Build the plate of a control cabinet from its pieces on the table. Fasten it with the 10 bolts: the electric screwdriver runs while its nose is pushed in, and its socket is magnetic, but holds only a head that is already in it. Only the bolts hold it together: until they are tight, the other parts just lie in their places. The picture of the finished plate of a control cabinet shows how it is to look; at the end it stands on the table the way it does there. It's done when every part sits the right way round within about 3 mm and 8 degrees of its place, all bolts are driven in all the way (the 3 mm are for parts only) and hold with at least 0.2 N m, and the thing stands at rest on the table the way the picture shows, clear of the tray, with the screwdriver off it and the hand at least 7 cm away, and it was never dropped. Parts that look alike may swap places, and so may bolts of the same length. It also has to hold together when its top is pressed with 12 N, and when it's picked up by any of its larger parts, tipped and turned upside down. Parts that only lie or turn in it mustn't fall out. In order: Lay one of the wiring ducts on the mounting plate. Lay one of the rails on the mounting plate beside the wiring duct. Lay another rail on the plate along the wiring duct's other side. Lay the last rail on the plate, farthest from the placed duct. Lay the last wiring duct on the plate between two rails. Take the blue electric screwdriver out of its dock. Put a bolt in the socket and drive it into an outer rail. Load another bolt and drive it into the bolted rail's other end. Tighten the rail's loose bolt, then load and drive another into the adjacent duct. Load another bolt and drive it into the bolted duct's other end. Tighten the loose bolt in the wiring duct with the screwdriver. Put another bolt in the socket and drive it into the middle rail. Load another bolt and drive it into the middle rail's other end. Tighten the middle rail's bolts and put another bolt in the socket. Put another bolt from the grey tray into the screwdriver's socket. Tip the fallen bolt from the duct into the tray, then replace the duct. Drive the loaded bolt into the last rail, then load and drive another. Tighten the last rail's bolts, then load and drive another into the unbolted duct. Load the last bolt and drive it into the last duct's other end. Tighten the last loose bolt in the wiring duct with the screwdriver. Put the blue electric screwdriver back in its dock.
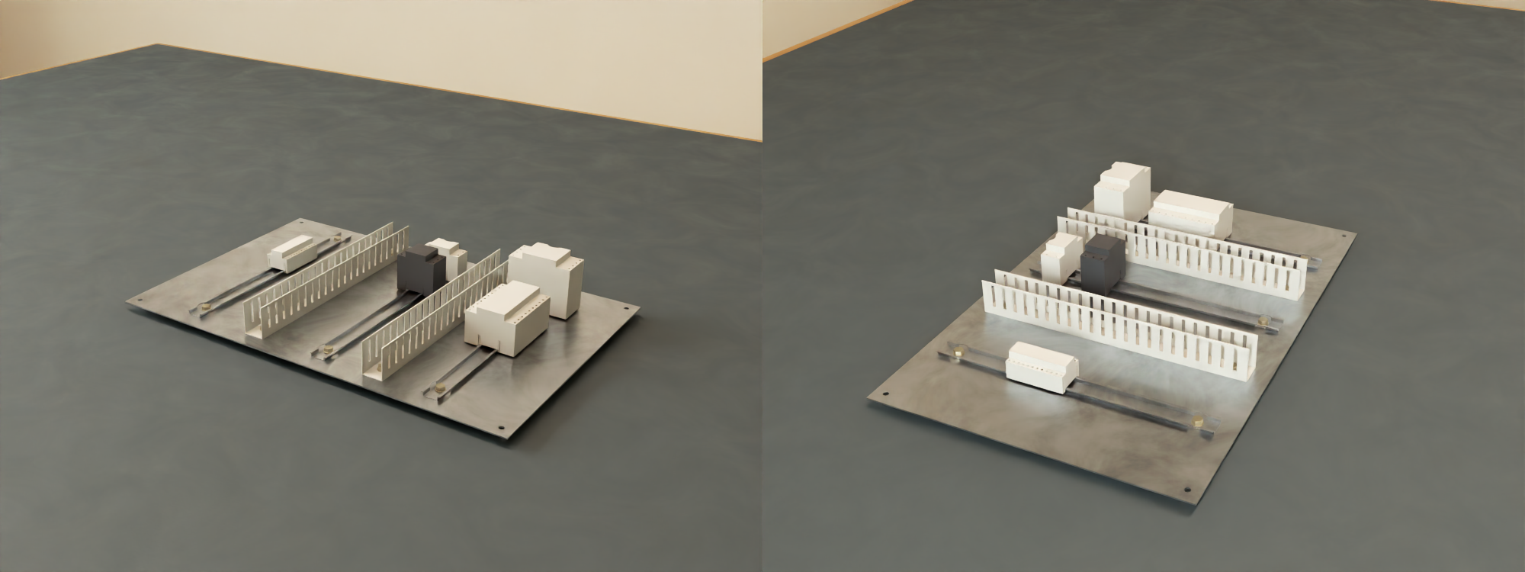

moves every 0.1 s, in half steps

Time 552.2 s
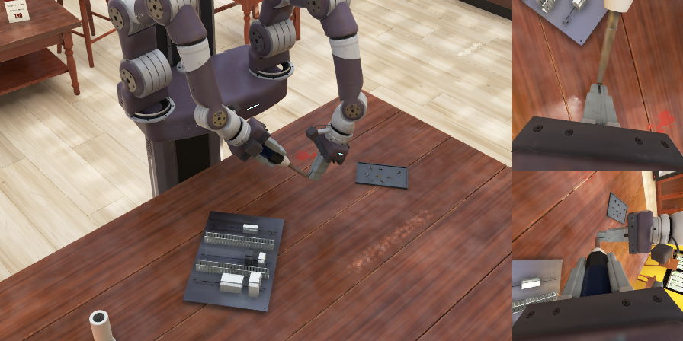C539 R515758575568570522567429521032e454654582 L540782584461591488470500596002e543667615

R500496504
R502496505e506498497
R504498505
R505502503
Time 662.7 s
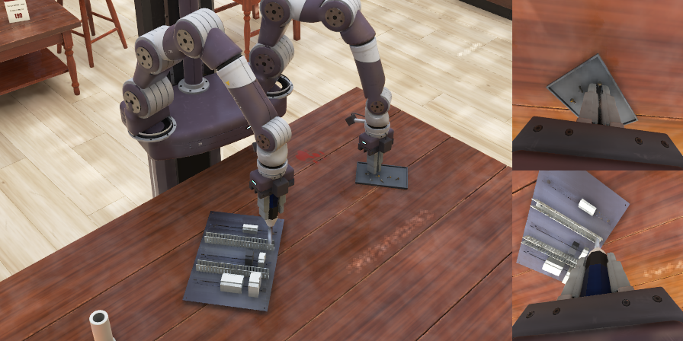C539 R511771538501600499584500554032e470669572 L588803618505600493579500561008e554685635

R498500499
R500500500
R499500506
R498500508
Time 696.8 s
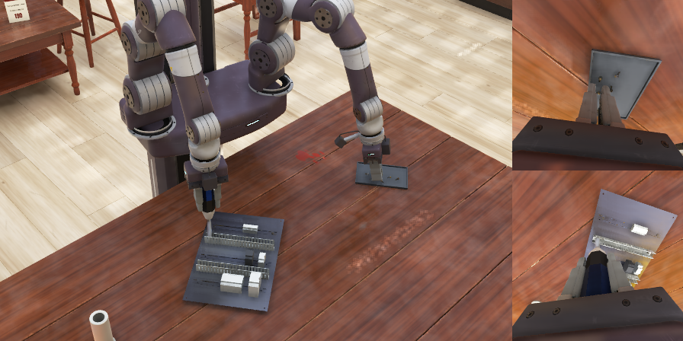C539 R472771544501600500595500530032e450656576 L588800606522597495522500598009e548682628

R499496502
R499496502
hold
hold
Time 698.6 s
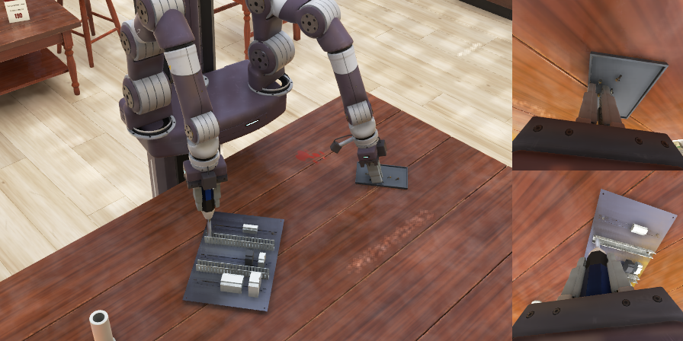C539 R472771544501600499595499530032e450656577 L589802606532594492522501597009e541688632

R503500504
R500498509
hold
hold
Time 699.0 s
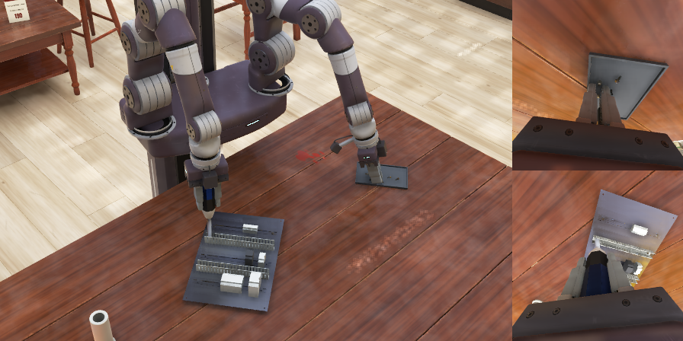C539 R472771544500600498595500530032e450656577 L589803606532594492522501597009e541689632

hold
hold
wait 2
R497498501 L500500500
L500502500
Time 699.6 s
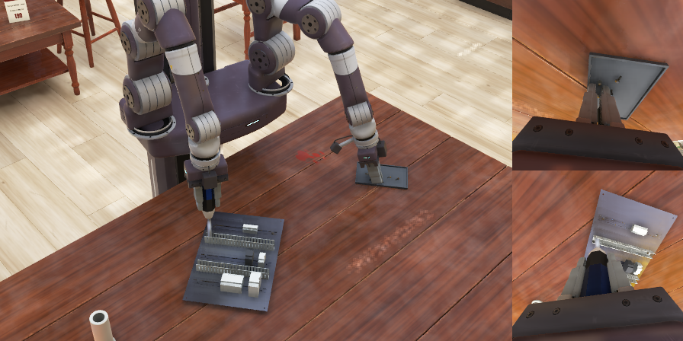C539 R472771544501600499595500530032e450656577 L589803606532594492522501597009e541689632

R498500499
R498504499
R499506502
R499506502
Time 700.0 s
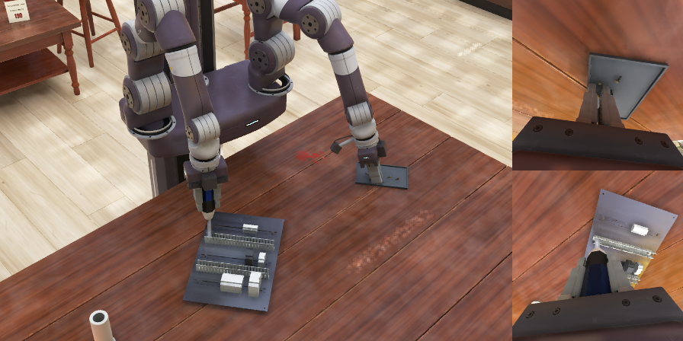C539 R472771544501600499595500530032e450656576 L589803606532594492522501597009e541689632

R499506502
hold
hold
hold
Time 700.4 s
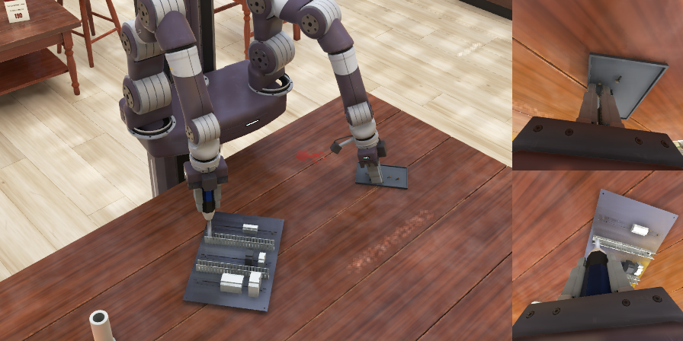C539 R472772544501600499595500530032e450656576 L589803606532594492522501597009e541689632

hold
hold
hold
hold
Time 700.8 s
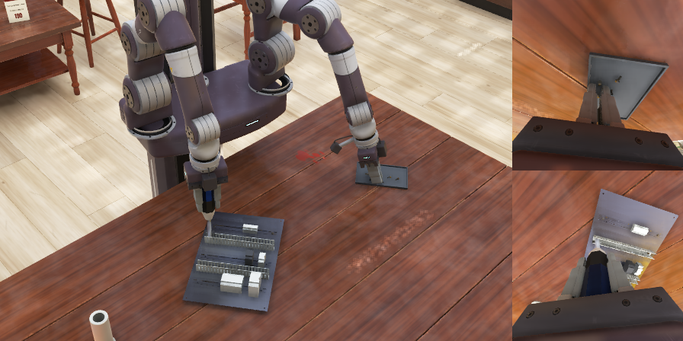C539 R472772544501600499595500530032e450656576 L589803606532594492522501597009e541689632

R498504504
hold
hold
R499500502
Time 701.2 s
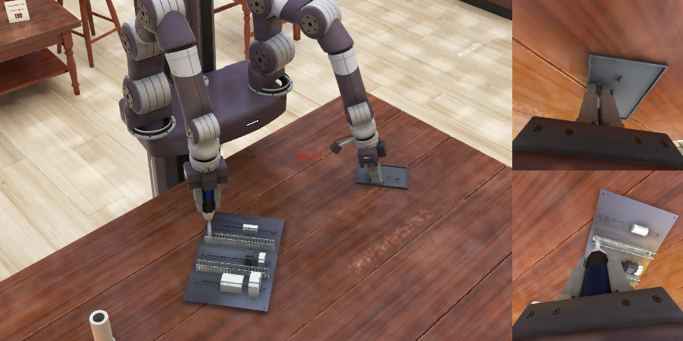C539 R472772544501600499595500530032e450656576 L589803606532594492522501597009e541689632

R499496502
R499494502
hold
hold
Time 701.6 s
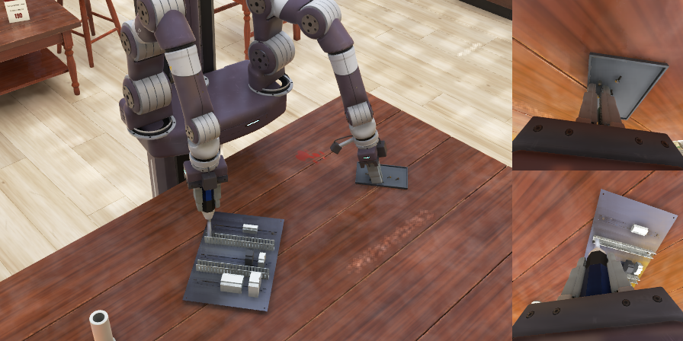C539 R472771544501600499595500530032e450656576 L589803606532594492522501597009e541689632

hold
hold
hold
hold
hold
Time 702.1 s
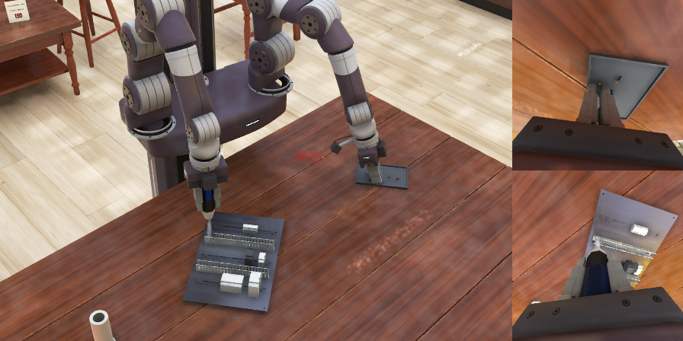C539 R472771544501600499595500530032e450656576 L589803606532594492522501597009e541689632

R499500502
R499502502 L500500500
R499504502 L500498500500500500503
R499506502 L500498500500500500503
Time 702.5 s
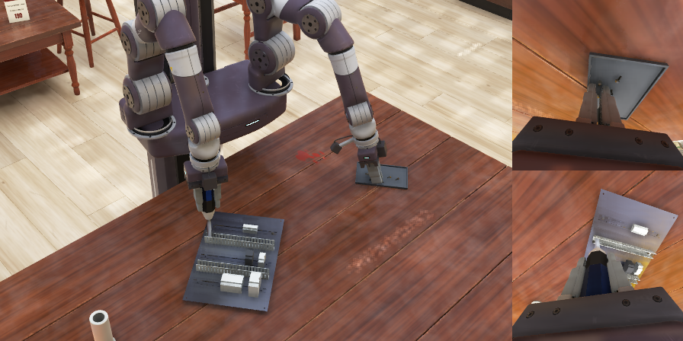C539 R472771544501600499595500530032e450656576 L589803606532594492522501597009e541689632

L496498500500500500496
L491498500499500502500
L487498502502500505500
L485500503502500508500
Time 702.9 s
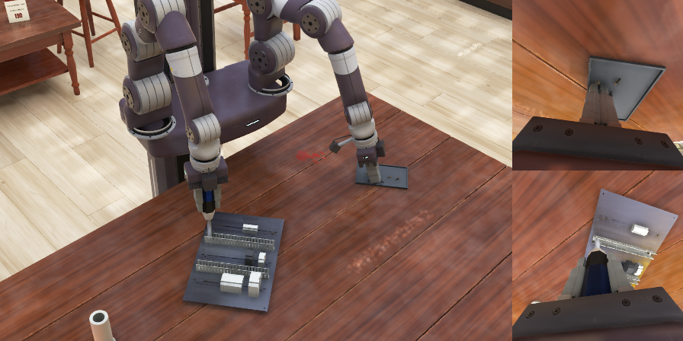C539 R472772544500600499595500530032e450656576 L587803606531595492522501597004e542688631

R499504502 L484502505503500515500
L484502505504500523500e571464457
R499504502e503504495 L486504504504500525500
R499504502 L489506503505500523500
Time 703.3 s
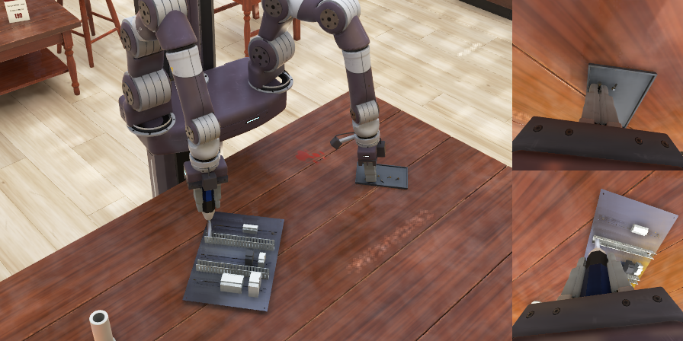C539 R472772544500600499595500530032e451656575 L584803607516599495522501598004e554681623

L491506504505500516500
R497498501 L499498502500500500500
hold
hold
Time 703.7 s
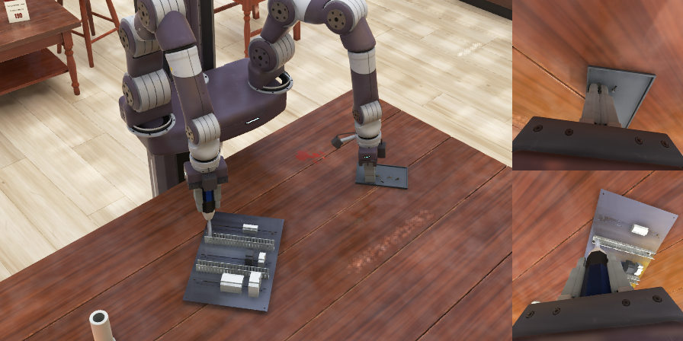C539 R472772544501600500595500530032e450656576 L584803607515599496522501598004e556681623

hold
hold
hold
hold
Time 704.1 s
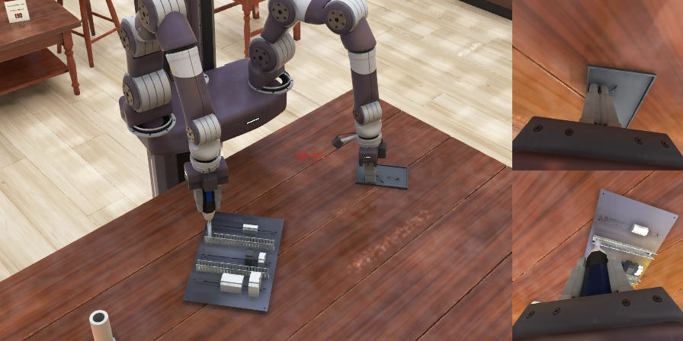C539 R472772544500600500595500530032e451656576 L584803607515599496522501597004e556681623

hold
hold
hold
hold
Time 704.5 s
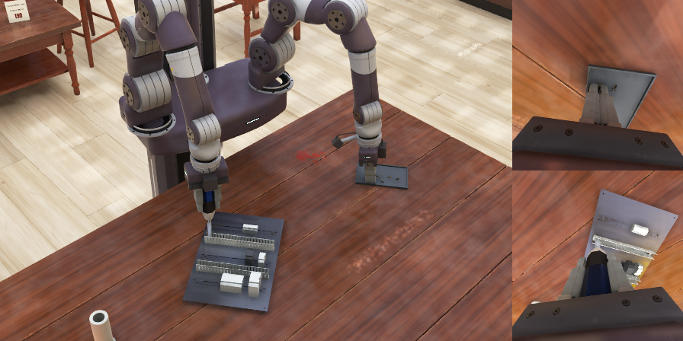C539 R472772544500600500595500530032e451656576 L584803607515599496522501597004e556681623

hold
hold
hold
hold
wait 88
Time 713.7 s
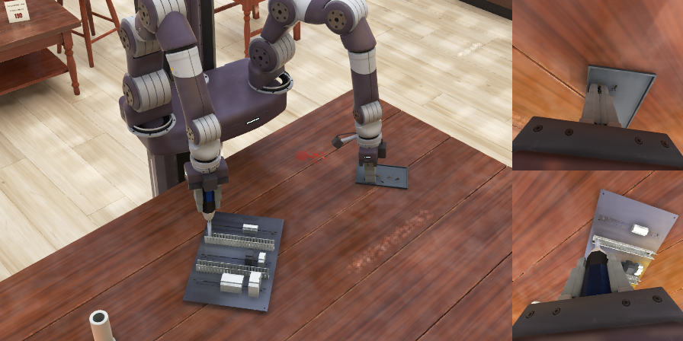C539 R472772544500600500595500530032e451656576 L584803607515599496522501597004e556681623

hold
hold
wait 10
L497498501500500500505
L497496501
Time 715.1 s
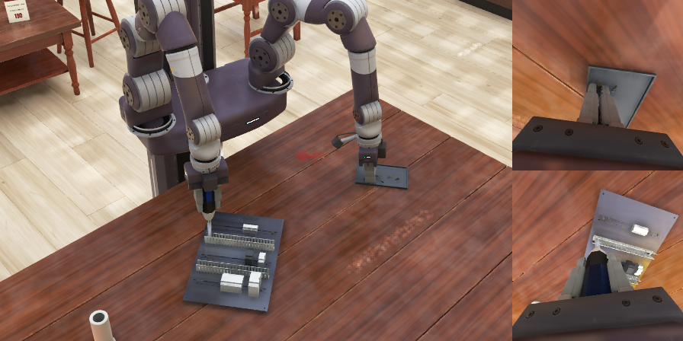C539 R472772544500600500595500530032e451656576 L584803607515599496522501597008e556681623

L500492500
L500486500
L500478500
L500468500
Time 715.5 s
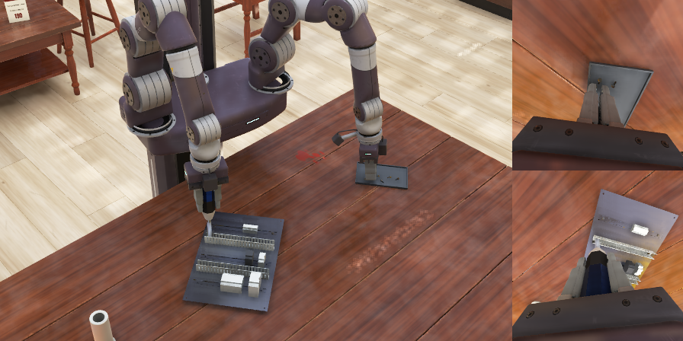C539 R472772544500600500595500530032e451656576 L584800607515599496522501597008e556678623

L500458500
L497456501
L496460503
L498474504
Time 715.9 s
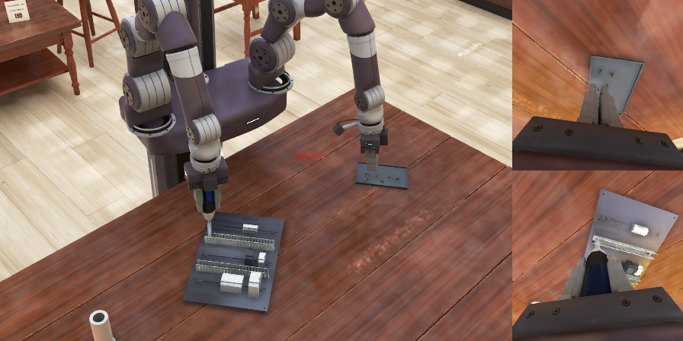C539 R472772544500600500595500530032e451656576 L584791607515599496522501597008e554671624

R499500502 L499490502
hold
hold
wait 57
R499502502
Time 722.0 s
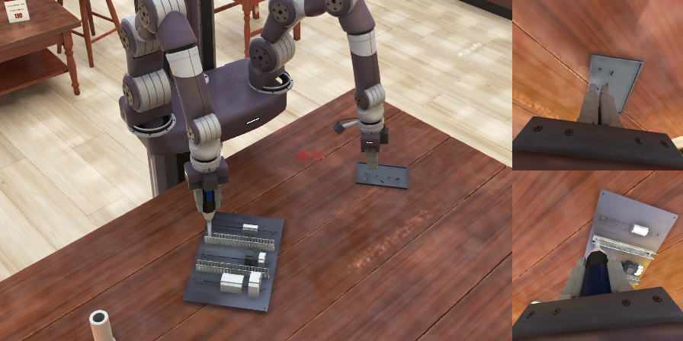C539 R472772544500600500595500530032e451656576 L584791607515599496522501597008e554670624

R497504501
R497506501
R499504502
hold
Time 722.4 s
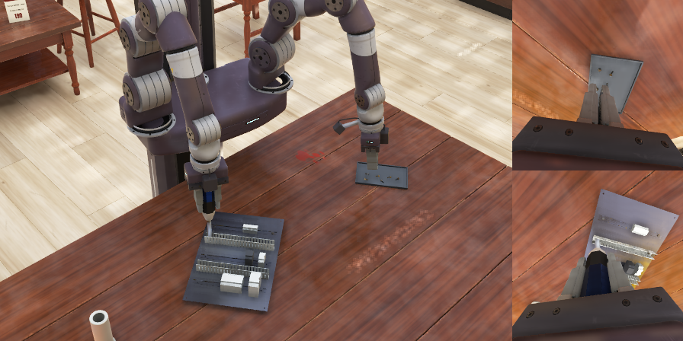C539 R472772544500600499595500530032e451656575 L584791607515599496522501597008e554670624

hold
R497504501
hold
hold
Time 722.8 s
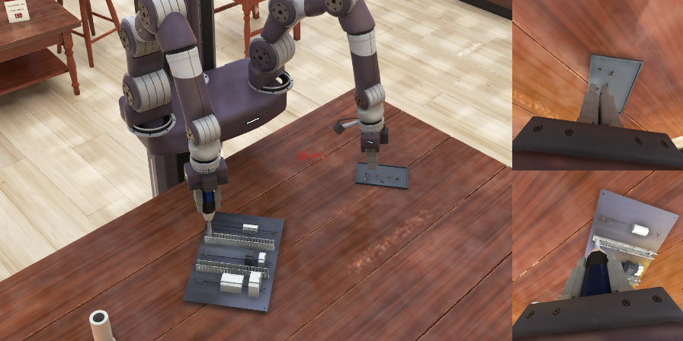C539 R472772544500600500595500530032e451656575 L584791607515599496522501597008e554670624

R499504502
hold
hold
hold
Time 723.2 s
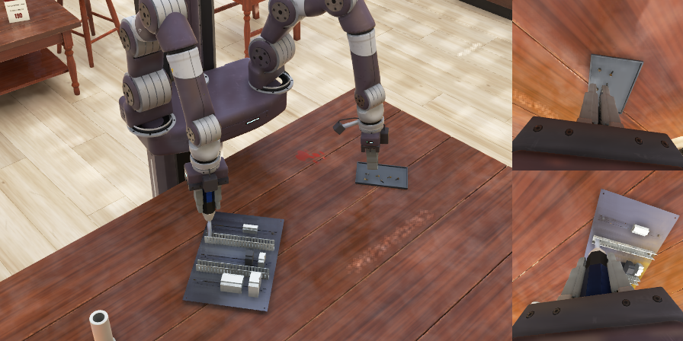C539 R472772544500600499595500530032e451657575 L584791607515599496522501597008e554670624

hold
hold
hold
hold
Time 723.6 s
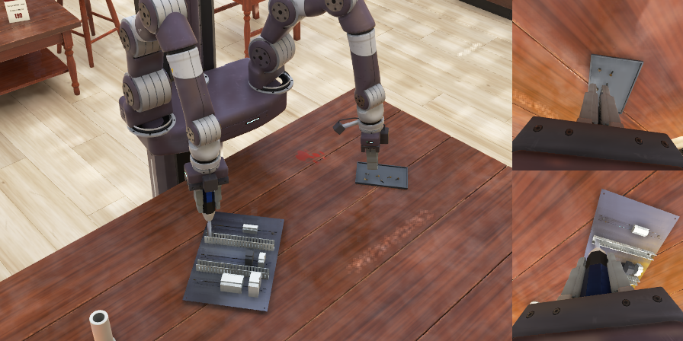C539 R472772544500600499595500531032e451657575 L584791607515599496522501597008e554670624

hold
hold
R497504501
hold
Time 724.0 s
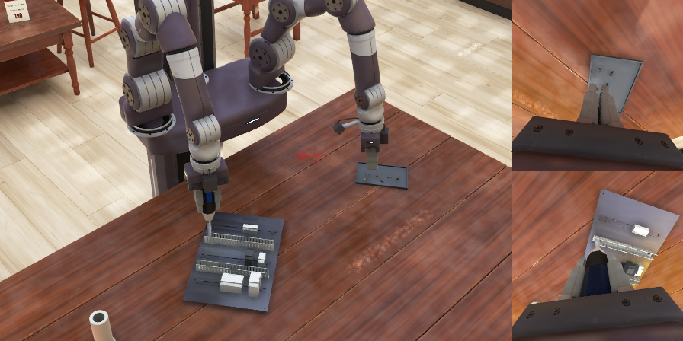C539 R472772544500600499595500530032e451657575 L584791607515599496522501597008e554670624

R499504502
hold
hold
hold
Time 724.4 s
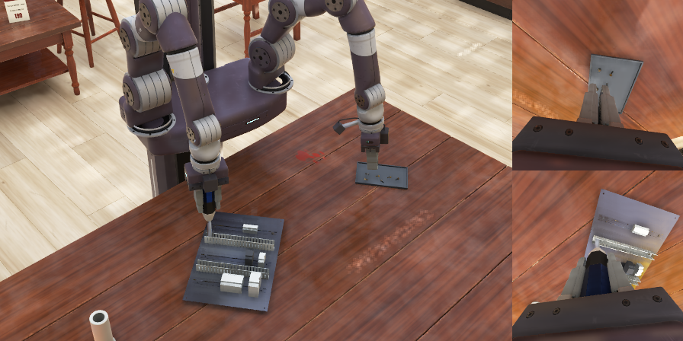C539 R472772544500600499595500530032e451657575 L584791607515599496522501597008e554670624

hold
hold
hold
hold
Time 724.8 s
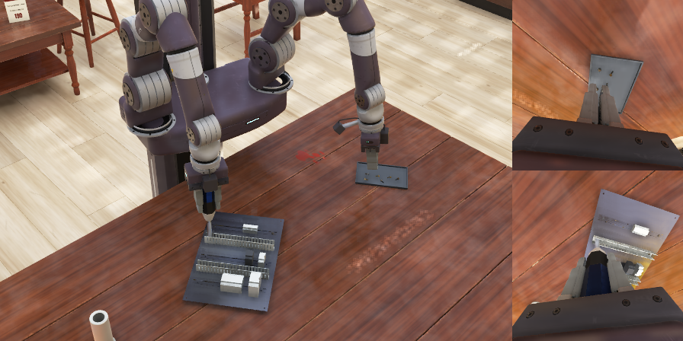C539 R472772544500600499595500530032e451657575 L584791607515599496522501597008e554670624

hold
hold
hold
R497502501
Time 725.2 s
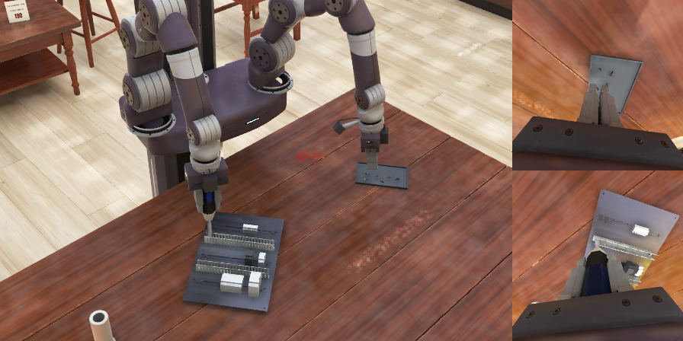C539 R472772544500600499595500530032e451657575 L584791607515599496522501597008e554670624

R499494502
R502482501
R506466501
R514452499
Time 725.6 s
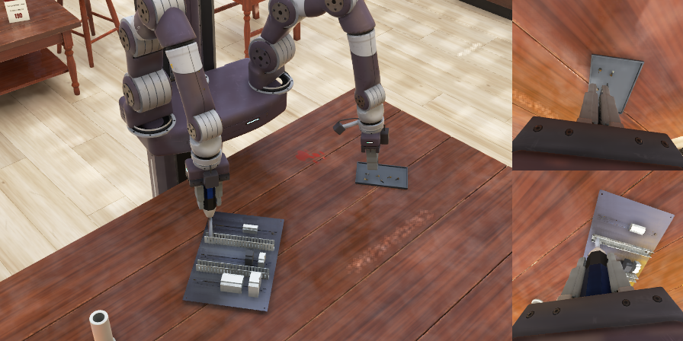C539 R473769544500600500595500530032e450655577 L584791607515599496522501597008e553670624

R534456496
R556466490
R579482484
R594492483
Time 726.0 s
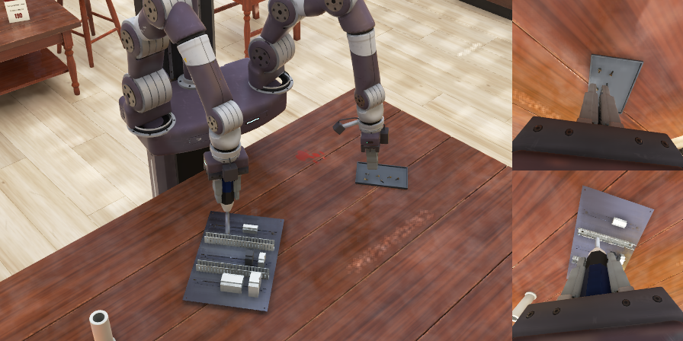C539 R487763541500600500595500530032e453655578 L584791607515599496522501597008e553670624

R603496483
R602498485
R586502488
R568504489
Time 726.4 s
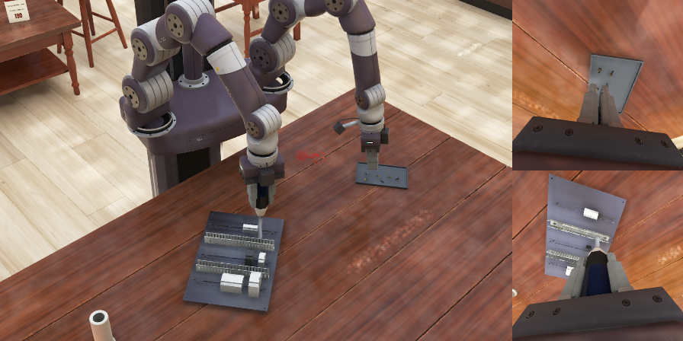C539 R506763538499600500595501530032e465661574 L584791607515599496522501597008e553670624

R542506494
R520504497
R504500500
R499498502
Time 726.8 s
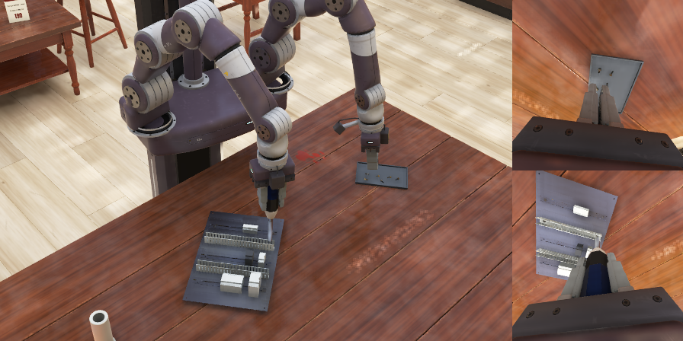C539 R511764538500600500595500530032e469663572 L584791607515599496522501597008e553670624

hold
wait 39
R497498501
R496500503
R496504503
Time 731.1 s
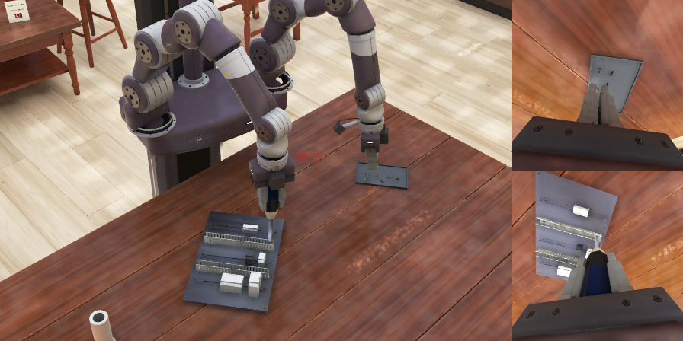C539 R511765538500600500595500530032e469663572 L584791607515599496522501597008e553670624

R498504504
R498506504
R496506503
R497506501
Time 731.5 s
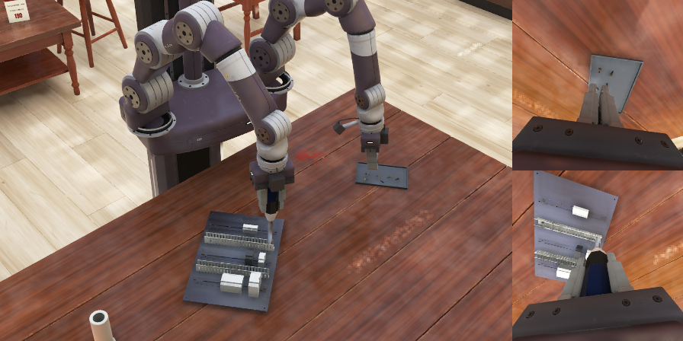C539 R510767538500600500595500530032e470664572 L584791607515599496522501597008e553670624

R497506501
R497506501
R497506501
hold
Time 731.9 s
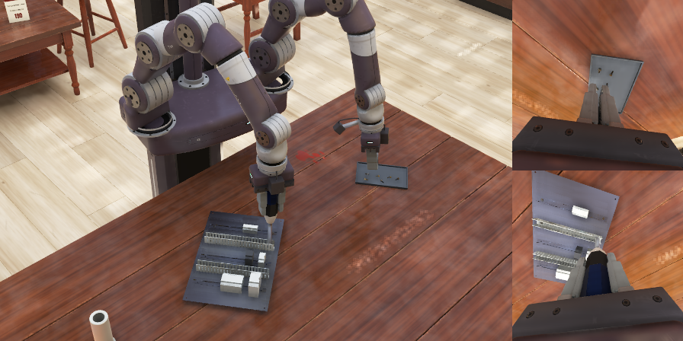C539 R510769538500600500595500530032e470665571 L584791607515599496522501597008e553670624

R499498502
hold
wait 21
R497498501
R498500499
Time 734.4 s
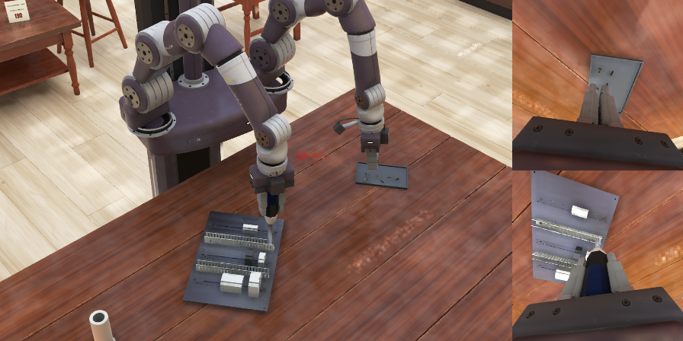C539 R510769538500600500595500530032e470665571 L584791607515599496522501597008e553670624

R498502499
R497504501
R497506501
R499506502
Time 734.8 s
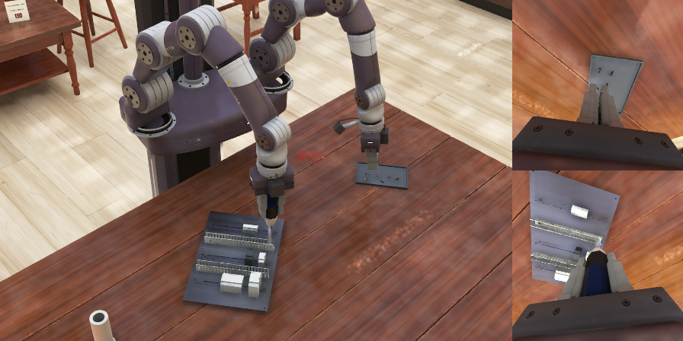C539 R510771538500600500595500530032e471666570 L584791607515599496522501597008e553670624

R499506502
hold
R497502501
R497504501
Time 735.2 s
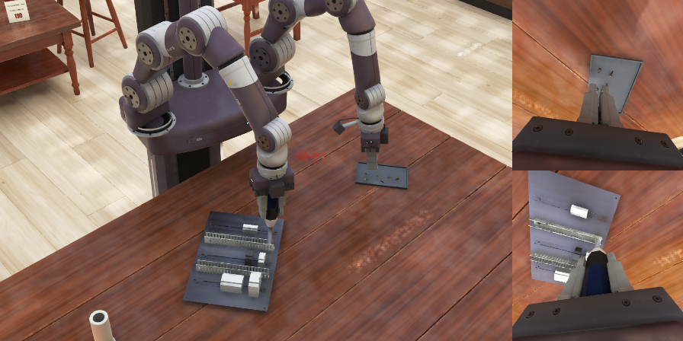C539 R511771538500600499595500530032e471666570 L584791607515599496522501597008e553670624

hold
R497504501
R499504502
R499504502
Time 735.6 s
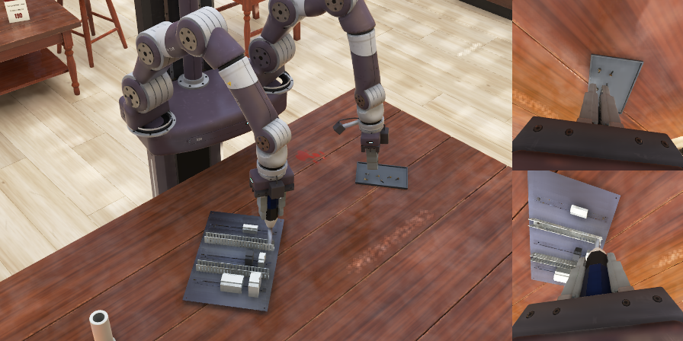C539 R510772538500600500595500530032e472667570 L584791607515599496522501597008e554670624

R499504502
hold
R497506501
hold
